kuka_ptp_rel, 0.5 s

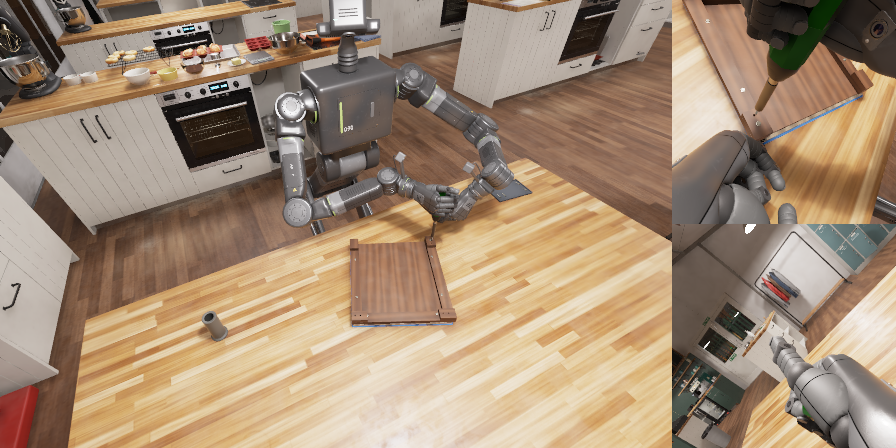R joints 44 17 -73 111 149 51 -19, 474 130 238, 38 93 -1, 93 -38 -1, 0, tips 65 95 80, 22 45 74, 5 44 74, -12 42 74, -29 47 76. L joints 47 44 -51 93 99 -85 18, 367 145 92, -78 -27 -57, -59 63 51, 5, tips 18 -32 106, 18 -62 107, 6 -43 74, -10 -40 66, -22 -39 59. Torso joints 283. Base. Camera 1013 -469 850, -68 25 -69, 41 91 -7

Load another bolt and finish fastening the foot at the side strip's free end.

R: PTP_REL {A1 -0.07, A2 -0.06, A3 -0.06, A4 -0.13, A5 -0.16, A6 -0.05, A7 0.09}
L: PTP_REL {A1 0.15, A2 0.07, A3 -0.16, A4 0.08, A5 -0.15, A6 -0.18, A7 0.17}
L: GRIP(4.6)
